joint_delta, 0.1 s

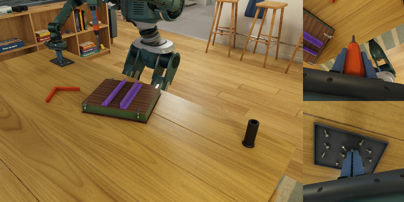R joints 36 80 -63 102 -105 66 -4, 357 -441 15, 0 0 -100, 46 -89 0, 2. L joints 108 7 -84 101 -71 95 -127, 335 -53 322, 0 0 -100, -67 -74 0, 30. Torso joints 389. Base. Camera 1159 1033 661, -65 -55 -52, -65 76 0

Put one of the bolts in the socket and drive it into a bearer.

R501501500501500501500499 L501500501500501501500471 B500500500
